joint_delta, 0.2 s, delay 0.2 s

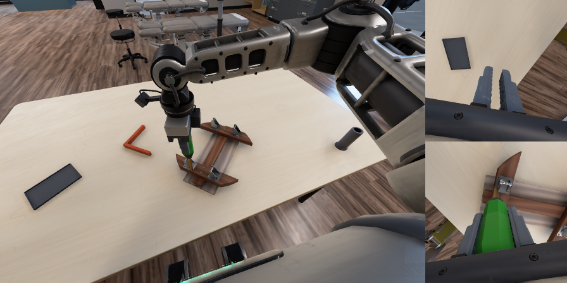R joints 97 19 -99 102 -85 82 8, 391 -19 191, 0 0 -100, 97 -26 0, 34. L joints -38 120 56 107 -64 95 -29, 389 299 353, 0 0 -100, -93 -36 0, 12. Torso joints 412. Base. Head -15 50. Camera 114 -20 521, 62 -17 -77, -26 -97 0

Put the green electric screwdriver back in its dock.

R511475496500496516502490 L500499500500500500499500 B500500500
